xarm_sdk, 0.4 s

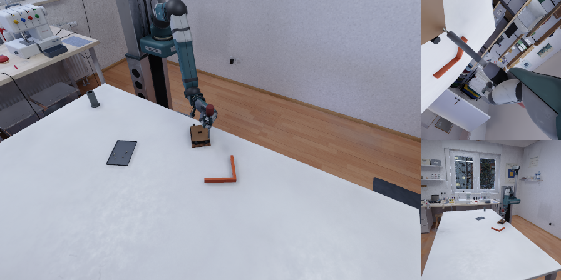R 608 -494 165, 23 -97 -1, 97 23 9, 0, tips 35 65 102, 20 39 65, 5 40 64. Base. Camera 942 -1101 780, -31 63 -71, 89 46 2
arm.set_servo_cartesian([607.5, -494.5, 164.7, 95.5, 85.0, 19.0])
arm.set_gripper_position(0)
arm.move_thumb(34.6, 64.7, 102.5)
arm.move_index(20.3, 39.4, 65.3)
arm.move_middle(5.5, 40.1, 63.6)
base.move(0.0, 0.0, 0.0)

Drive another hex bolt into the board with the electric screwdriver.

arm.set_servo_cartesian([607.3, -493.4, 163.9, 89.7, 85.0, 13.5])
arm.move_thumb(34.2, 65.6, 102.0)
arm.move_index(21.5, 47.5, 57.3)
arm.move_middle(6.2, 48.1, 58.7)
base.move(0.2, 0.0, 0.0)
